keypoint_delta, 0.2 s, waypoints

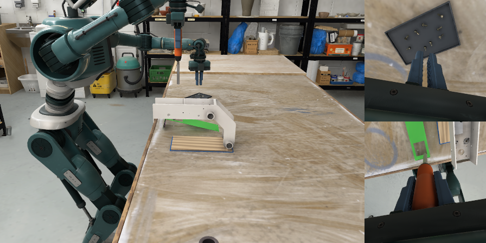R -15 192 1229, 0 100 0, -4 0 -100, 29. L 93 468 1655, 0 100 0, 98 0 20, 9. Base. Camera 560, 0 39 92, 100 0 0

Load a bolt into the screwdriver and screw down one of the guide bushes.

R500499500498500471500501528 L492507504497501517504501483 B500500500
